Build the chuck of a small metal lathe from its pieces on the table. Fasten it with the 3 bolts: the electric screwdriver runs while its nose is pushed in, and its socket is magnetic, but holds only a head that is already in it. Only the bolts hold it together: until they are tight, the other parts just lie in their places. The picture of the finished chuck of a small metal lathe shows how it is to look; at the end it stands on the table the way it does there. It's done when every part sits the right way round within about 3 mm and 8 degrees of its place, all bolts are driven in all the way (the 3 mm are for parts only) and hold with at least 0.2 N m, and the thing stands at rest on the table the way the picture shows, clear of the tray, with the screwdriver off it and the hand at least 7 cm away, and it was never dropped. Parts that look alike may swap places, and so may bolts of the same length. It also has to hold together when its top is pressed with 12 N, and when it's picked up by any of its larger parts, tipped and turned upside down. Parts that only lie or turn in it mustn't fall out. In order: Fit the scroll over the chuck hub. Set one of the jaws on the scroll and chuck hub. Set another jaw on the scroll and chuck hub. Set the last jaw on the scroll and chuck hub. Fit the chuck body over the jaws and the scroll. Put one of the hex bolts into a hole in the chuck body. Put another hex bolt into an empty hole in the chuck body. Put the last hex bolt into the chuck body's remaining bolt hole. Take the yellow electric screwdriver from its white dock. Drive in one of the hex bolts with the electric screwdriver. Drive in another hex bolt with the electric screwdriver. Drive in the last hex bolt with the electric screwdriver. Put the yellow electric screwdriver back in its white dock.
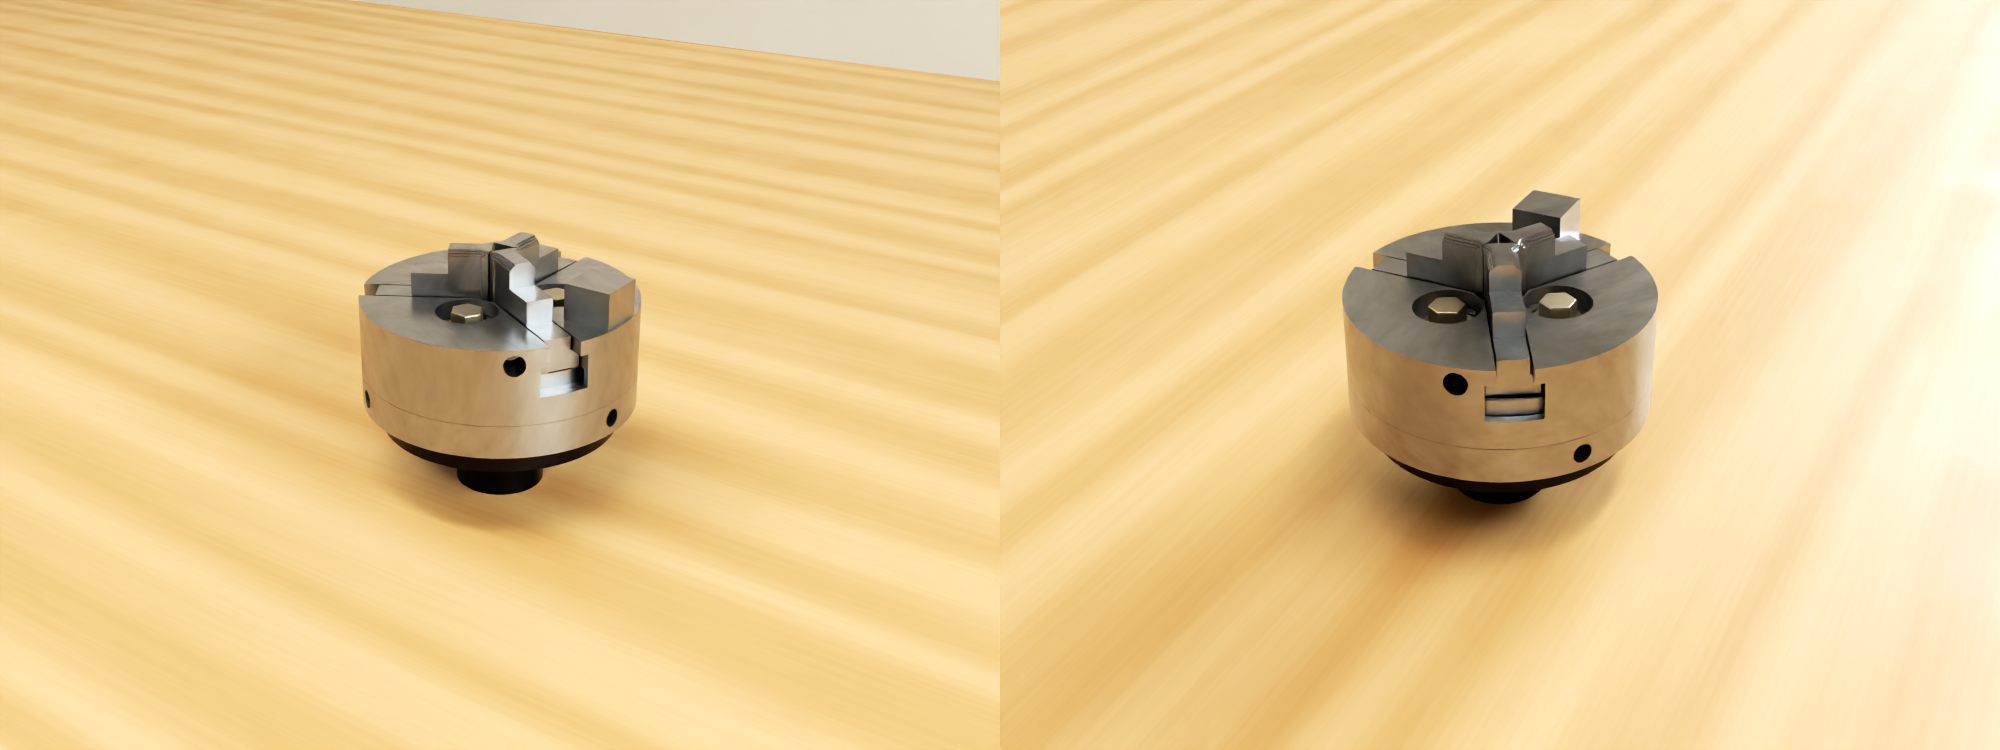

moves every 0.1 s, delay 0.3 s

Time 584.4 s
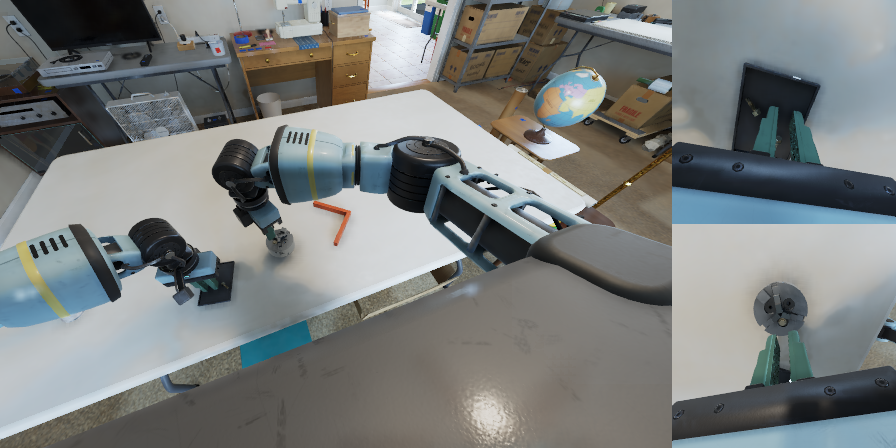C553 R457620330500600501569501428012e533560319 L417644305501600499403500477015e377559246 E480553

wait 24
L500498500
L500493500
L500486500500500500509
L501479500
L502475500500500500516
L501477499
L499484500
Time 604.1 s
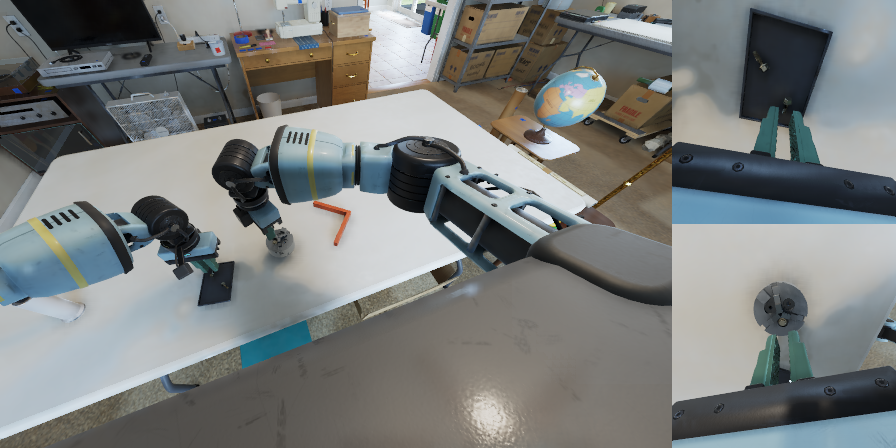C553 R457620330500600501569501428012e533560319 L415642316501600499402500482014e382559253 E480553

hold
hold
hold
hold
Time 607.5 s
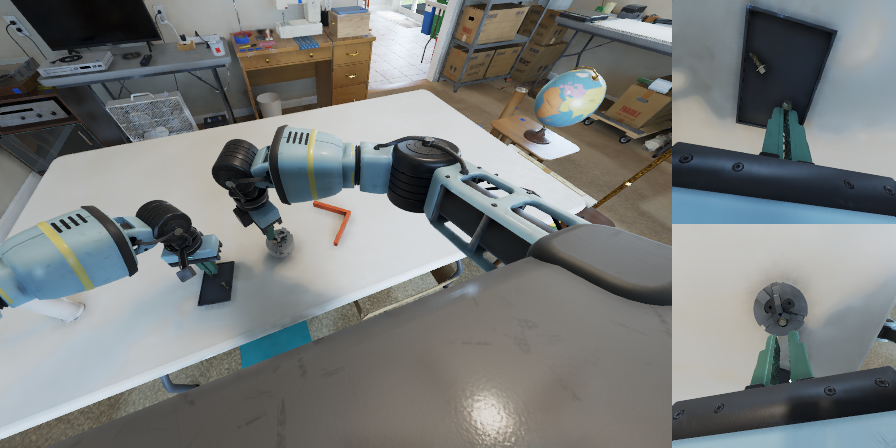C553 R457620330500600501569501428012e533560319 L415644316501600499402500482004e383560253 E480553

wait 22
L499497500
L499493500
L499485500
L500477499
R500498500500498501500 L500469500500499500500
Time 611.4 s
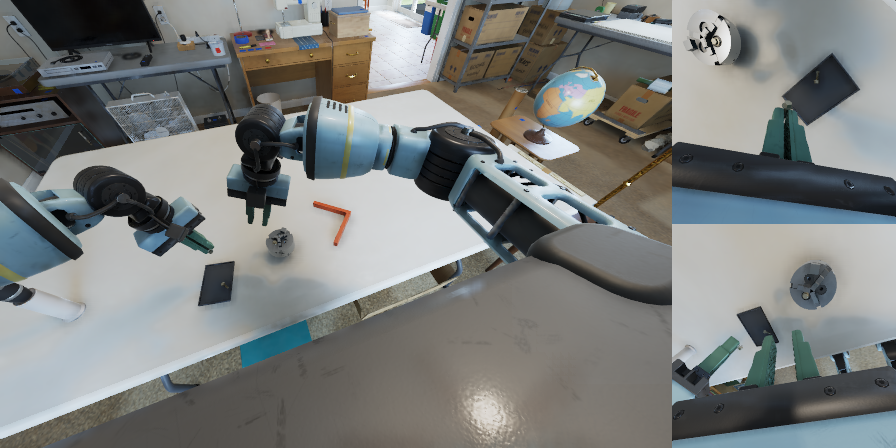C553 R454602328467594487593534513020e548558323 L425617319529595511442526423003e375553245 E480553

R494488496508477514500 L515493503492471481500
R491498495506483511500 L515493503490472481500
R489509495503490507500 L516493503489473480500
R489515495501495503500 L514493504489476481500
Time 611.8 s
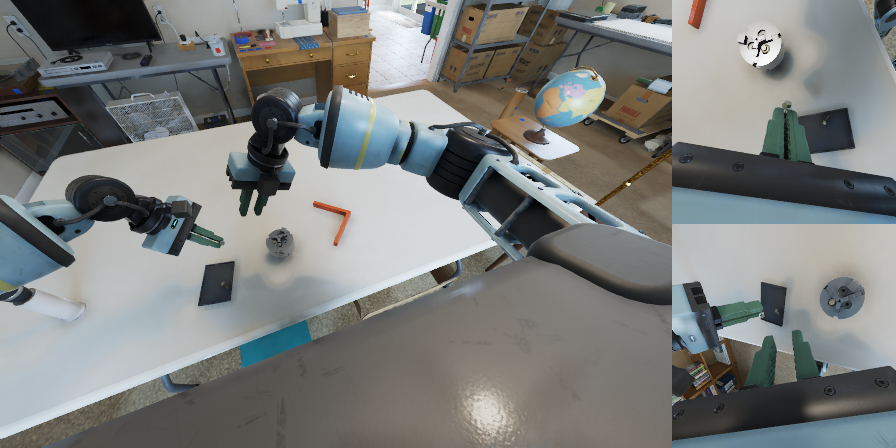C553 R452594327453586481569549553020e552560324 L432614321547586519490527404003e373555241 E480553

R489517495 L512495503489480483500
R491515496 L509496502492486487500
R494511497 L506497501495491491500
R497505499
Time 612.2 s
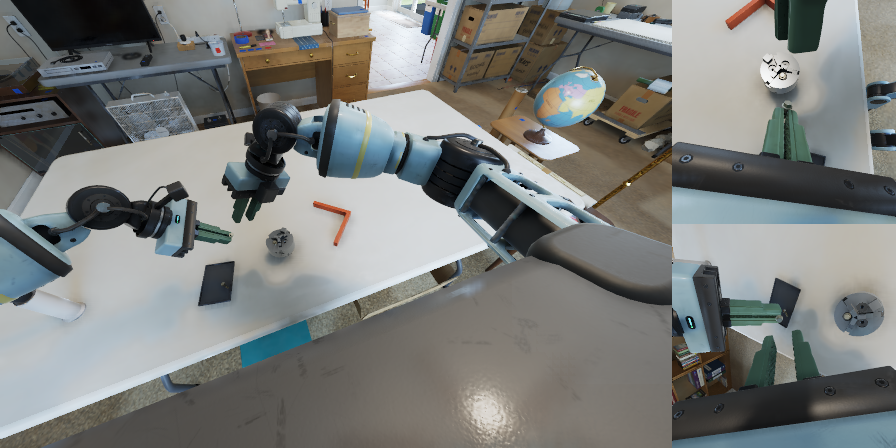C553 R447599324450584478560552561020e550564323 L438611322562574525530507405003e372559239 E480553

R499502499 L501499500499499499500
L500500500
hold
hold
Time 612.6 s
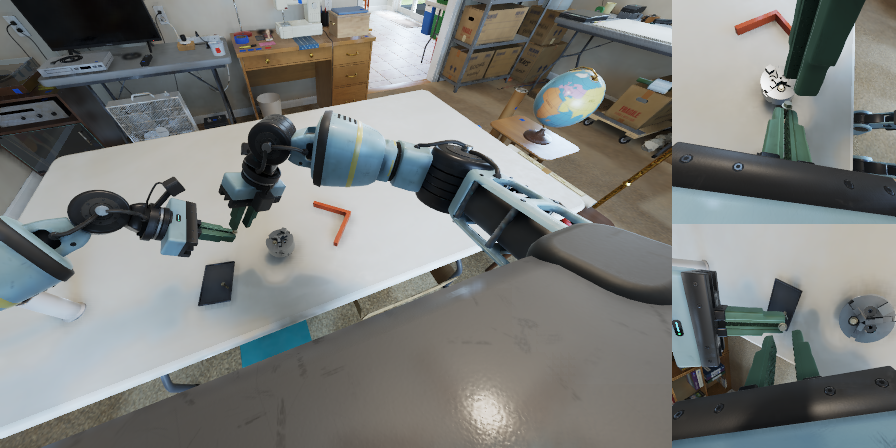C553 R445602324450584478560552561020e548565322 L440610323566570527538500408003e372560238 E480553

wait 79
R498502499501500501500
R497505498501500502500
R495509497500501503500
R494511497
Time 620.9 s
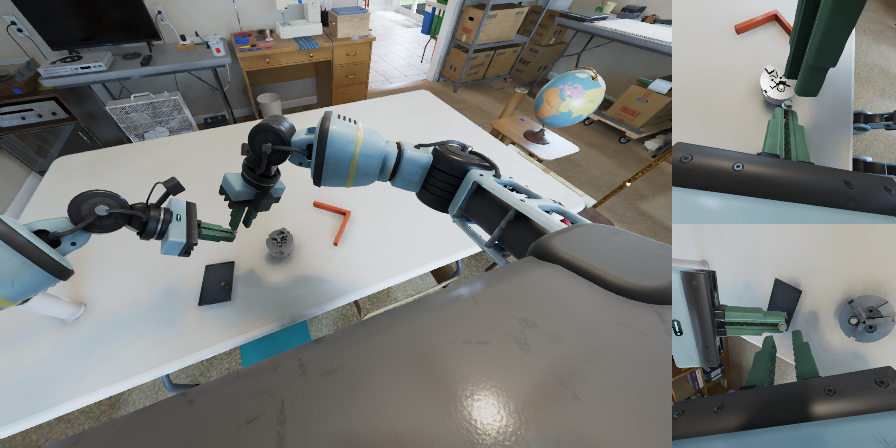C553 R445602323449584479559552561020e548566322 L440611323566571527538500408003e372560238 E480553

R494509498
R496506499
R498503499
hold
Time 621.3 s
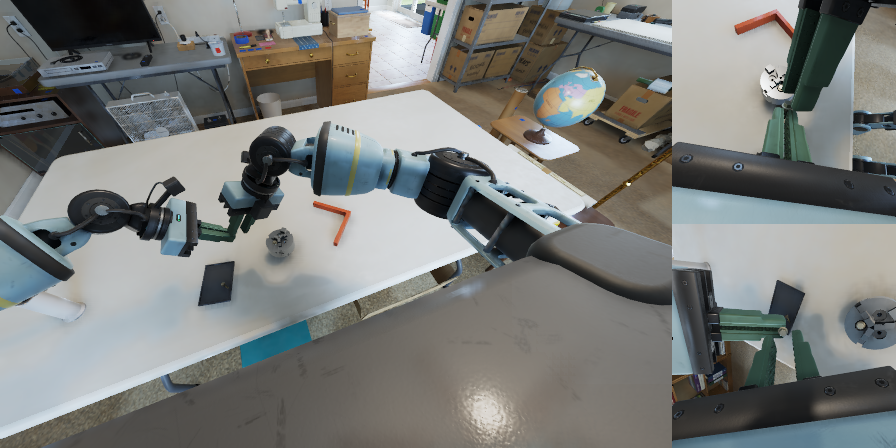C553 R443606322447582479559553561020e548568321 L440611323566571527538500408003e372560238 E480553

hold
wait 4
R500500500500500500480
hold
hold
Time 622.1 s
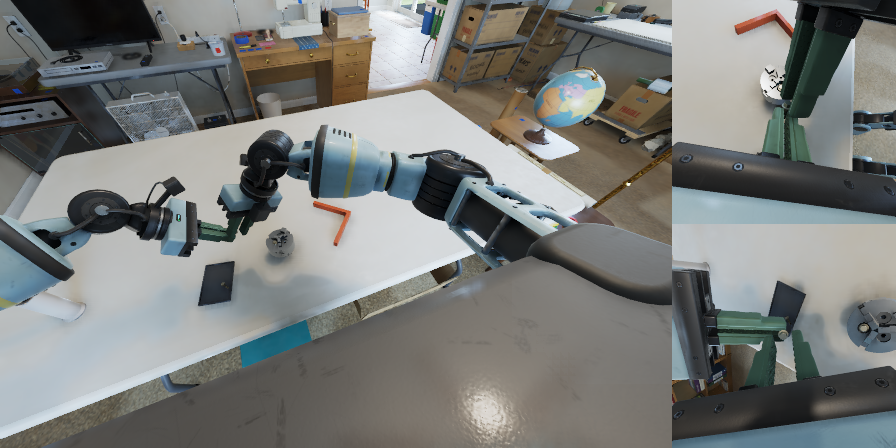C553 R442607322447582479559553561020e547569321 L440611323566571527538500408003e372560238 E480553

hold
hold
hold
hold
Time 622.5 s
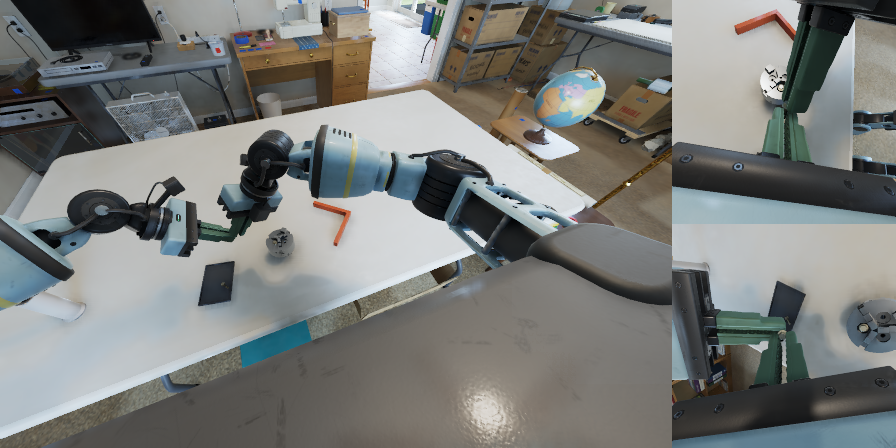C553 R442607322447582479559553561007e547569321 L439610323566571527538500408003e372560238 E480553

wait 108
L500500501500500500509
hold
L500500500500500500514
L500500500500500500507
hold
L497497499500500500504
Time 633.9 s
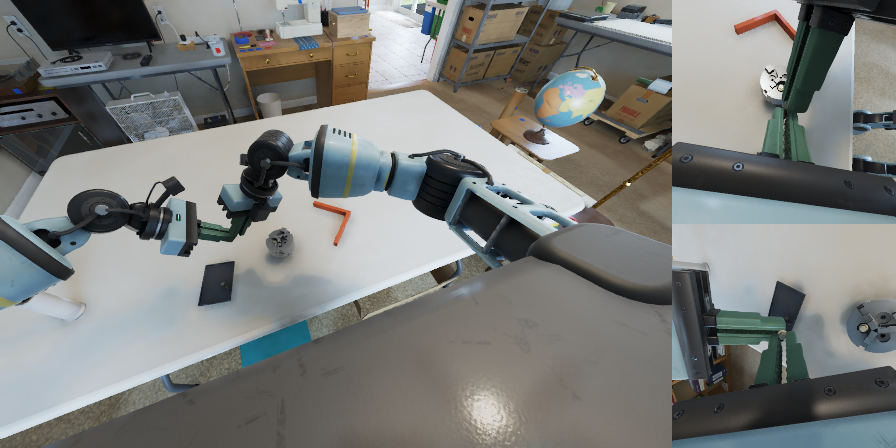C553 R442607322447582479559553561007e547569321 L439610323566571527538500408011e372560238 E480553

L494492497
R501500500 L488486495499498500500
R502501501501499500500 L483483493497496500500
R505503502503497498500 L485488492491491499500
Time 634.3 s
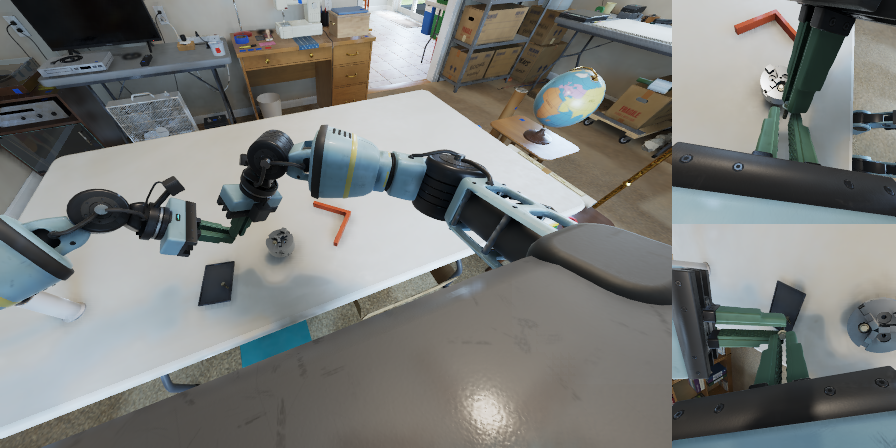C553 R442607322447582479559553561007e547569321 L439609322566571527538500408018e372560237 E480553

R509505504505495495500 L489497492484485499504e496485496
R515508507509491491500 L494505492479479500500
R520510510512488488500 L496508492477475501500
R526513512514484484500 L497511491476473501500
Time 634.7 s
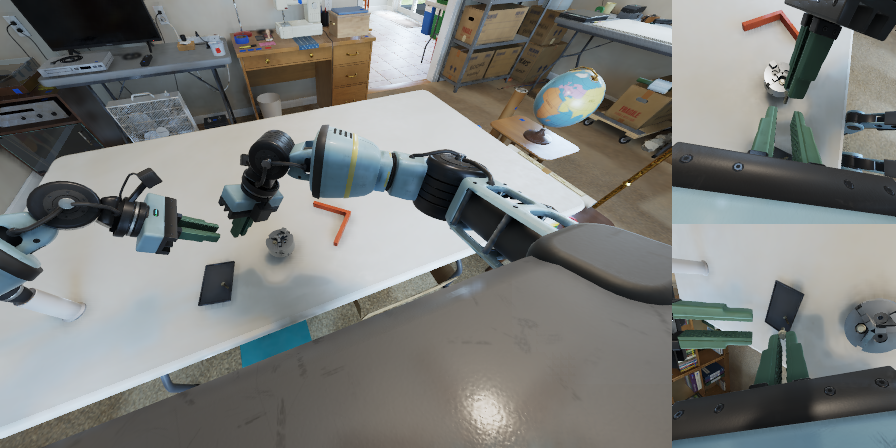C553 R444608323449584480558550564007e548568321 L433604319563573526547490412022e369555234 E480553

R531514514515480480500 L496510491477472501504
R531516514514480480500 L496510491478471501500
R527516512511482482500 L496510491479470502500
R521517510508486486500 L497510491480469502500
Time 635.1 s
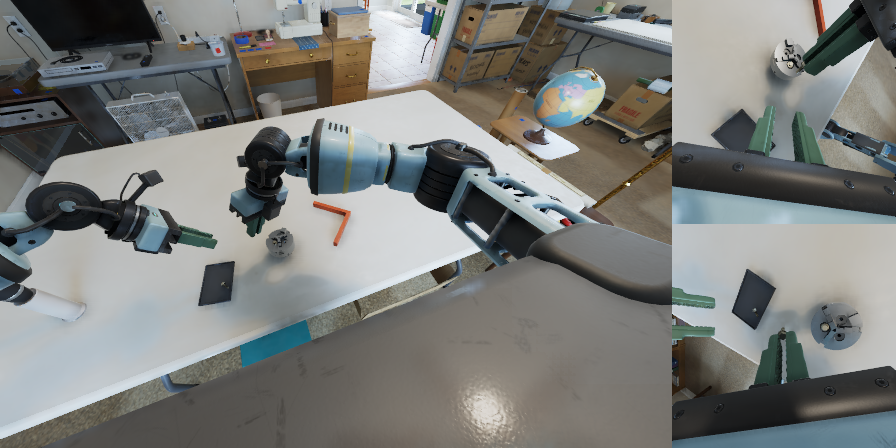C553 R454613327471595489550525583007e545562322 L431608316553582522576466444026e369550235 E480553

R514517507504491490500 L497510491481469503504e502488506
R508518503502496495500 L496510491482468503500
R503516500 L497509492483467504500
R500511499 L497509492484467504500
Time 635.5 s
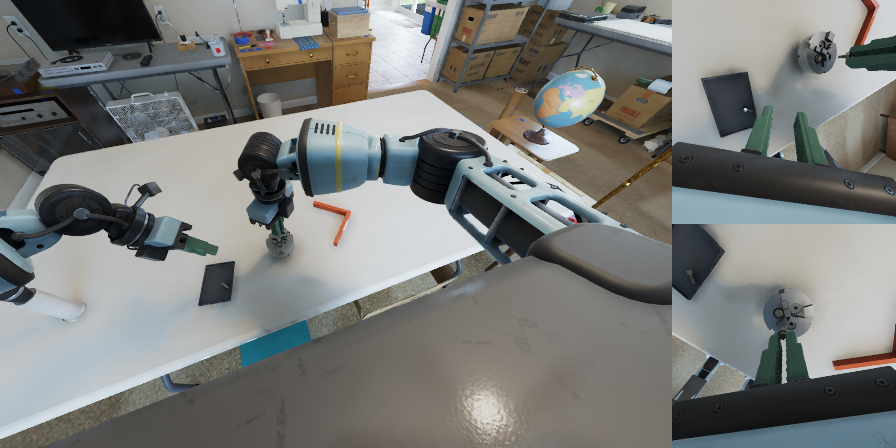C553 R464620332496600499531502595007e542560322 L429612312542589517591458495030e370546237 E480553

R499508499 L496510492485467504503
L496510491487467505500
L497511492488469505500e505493509
L498514494491475505500
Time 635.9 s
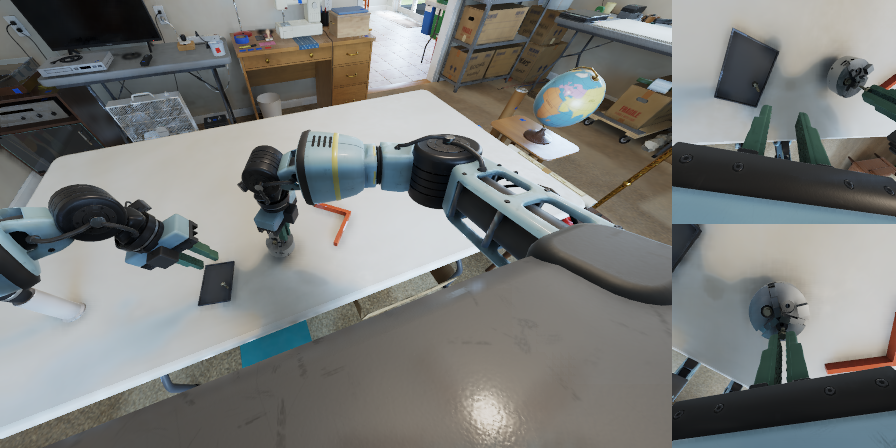C553 R466626332499600500529500596007e542562321 L428616308530595511582469549033e371543240 E480553

L498518496494482504500
L499521498497490502500
L500524499499496500504
L500519499
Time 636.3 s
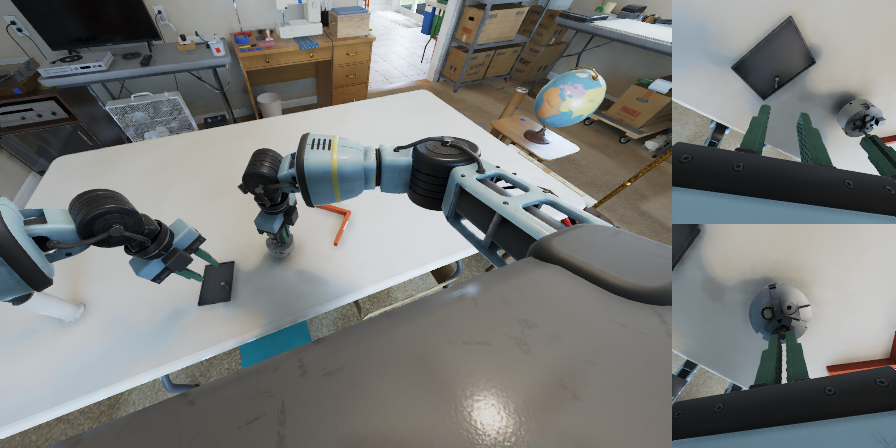C553 R466626332499600500529500596007e542562321 L426622304519598506556484582033e373541243 E480553

L500511500500500500500
L500505501500500500497
L500502500
hold
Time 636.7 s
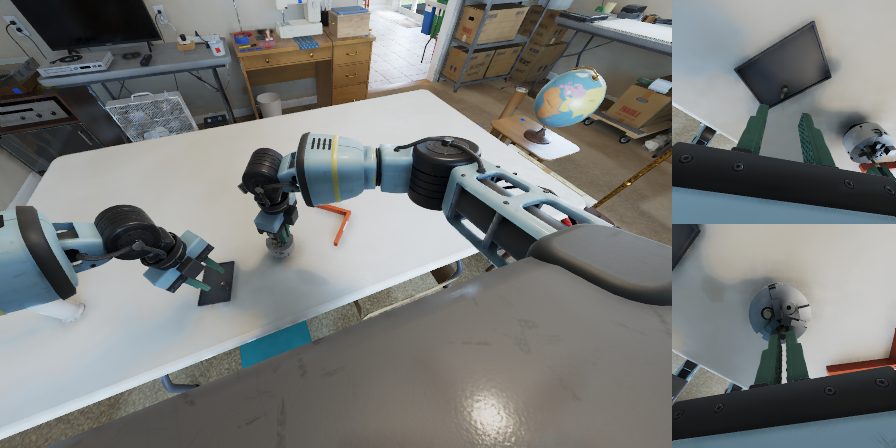C553 R466626332499600500529500596007e542562321 L426630304518598506550486585037e374545244 E480553

hold
hold
hold
hold
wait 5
